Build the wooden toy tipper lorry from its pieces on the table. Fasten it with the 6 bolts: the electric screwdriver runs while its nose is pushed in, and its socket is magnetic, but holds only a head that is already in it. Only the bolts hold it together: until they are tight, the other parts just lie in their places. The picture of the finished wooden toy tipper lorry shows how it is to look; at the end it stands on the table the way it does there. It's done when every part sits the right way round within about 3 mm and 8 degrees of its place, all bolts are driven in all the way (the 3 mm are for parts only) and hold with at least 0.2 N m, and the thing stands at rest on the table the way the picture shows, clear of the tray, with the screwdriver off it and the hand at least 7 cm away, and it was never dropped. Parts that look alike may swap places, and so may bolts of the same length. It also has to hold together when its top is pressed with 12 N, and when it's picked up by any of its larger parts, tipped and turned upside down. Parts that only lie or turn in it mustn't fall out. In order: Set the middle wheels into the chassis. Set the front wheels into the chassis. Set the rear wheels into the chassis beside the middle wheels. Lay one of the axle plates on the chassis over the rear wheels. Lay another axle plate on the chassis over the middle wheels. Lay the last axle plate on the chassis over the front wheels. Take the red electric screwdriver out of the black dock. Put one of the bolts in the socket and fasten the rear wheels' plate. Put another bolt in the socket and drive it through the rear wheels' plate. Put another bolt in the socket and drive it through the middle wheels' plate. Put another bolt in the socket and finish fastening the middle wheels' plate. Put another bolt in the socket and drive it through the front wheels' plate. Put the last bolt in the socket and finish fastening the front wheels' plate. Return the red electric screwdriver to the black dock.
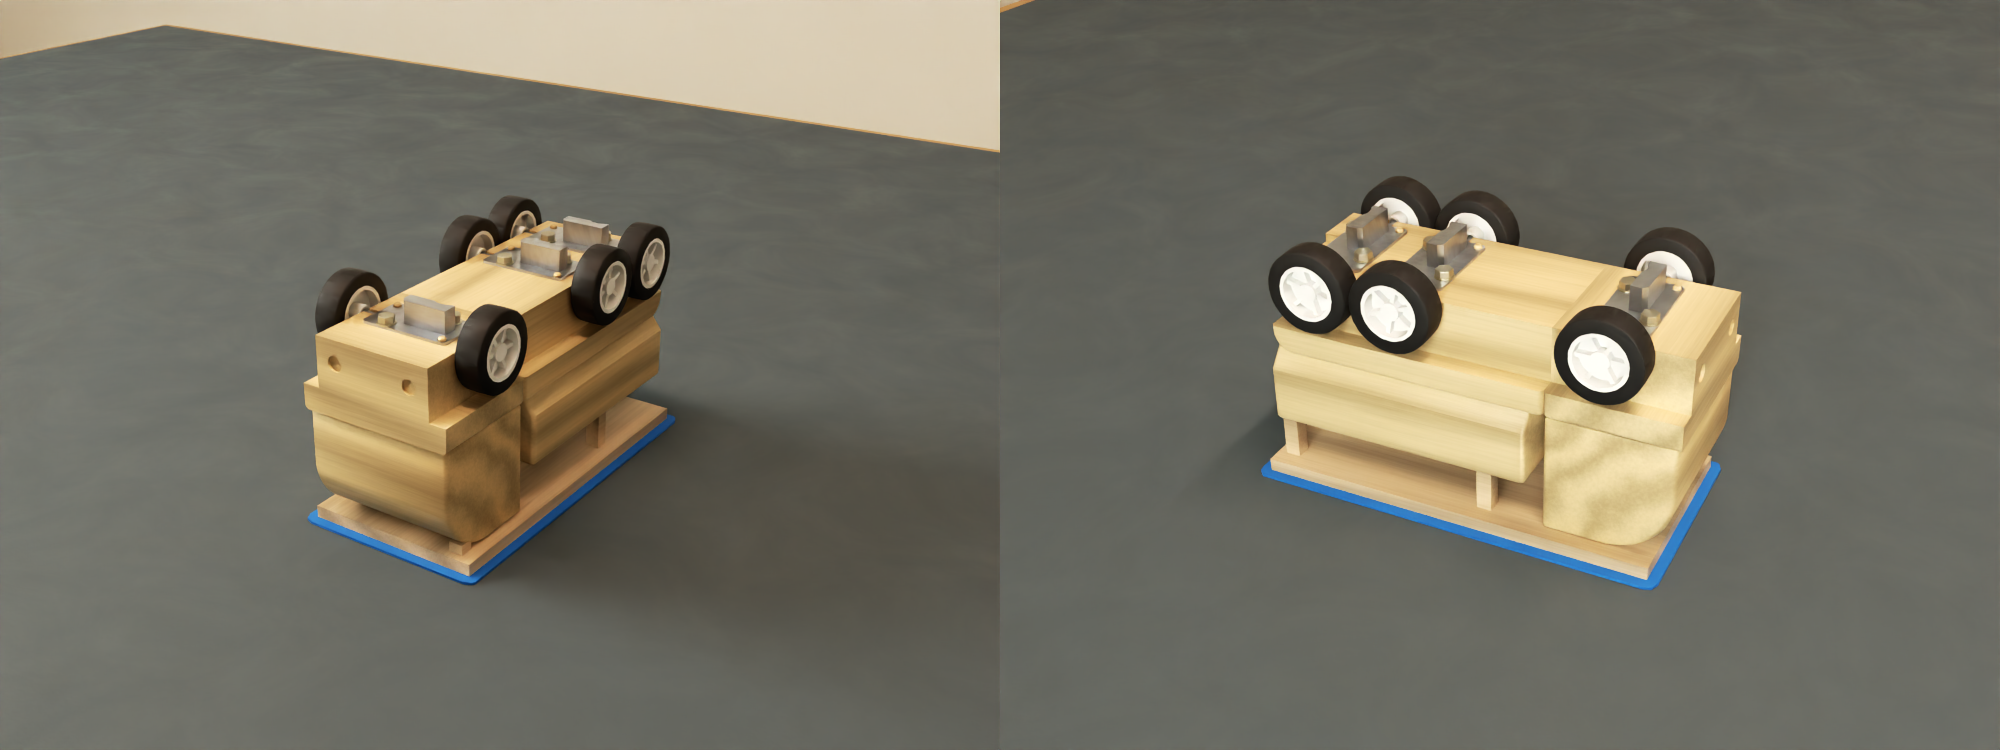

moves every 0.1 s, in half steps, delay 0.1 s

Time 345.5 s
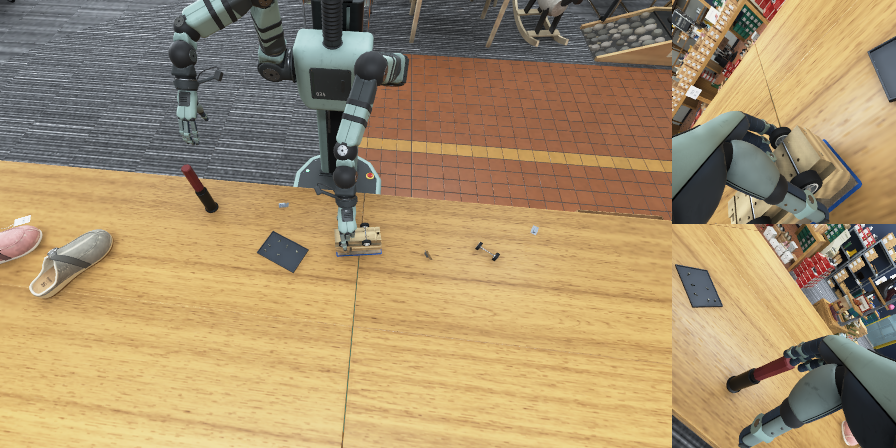C561 R393669429500600500488500401081t513490603i518589604m503589605r489590602e445602491 L502721366500600500491500600061t512510603i512411604m505464562r492466555e520631446

L506464501
L524452501500496500500
L552454501500490500500
L578470498500486500500
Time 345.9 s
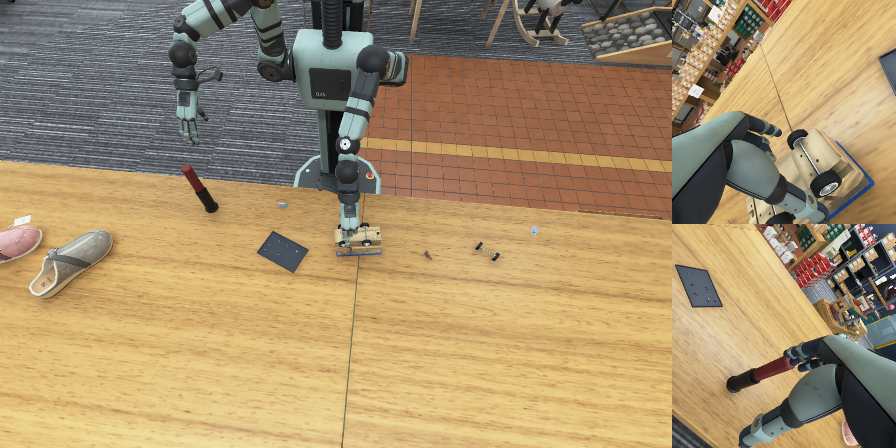C561 R393669429500600500488500401081t513490603i518589604m503589605r489590602e445602491 L505714366500600500489500599061t512510603i512411604m505464562r492466555e522628448

L594486495500482500500
L599496495500482500500
L597498496500482500500
L597498496500482500500
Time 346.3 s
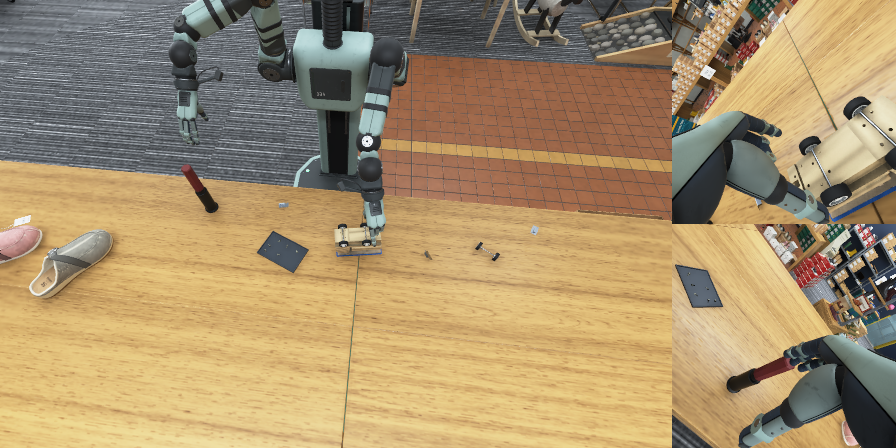C561 R393669429500600500488500401081t513490603i518589604m503589605r489590602e445602491 L525711365500600500477500597061t512510603i512411604m505464562r492466555e530624448

L597498496500482500500
L599502495500482500500
L597506496500480500500
L596508494499480498500
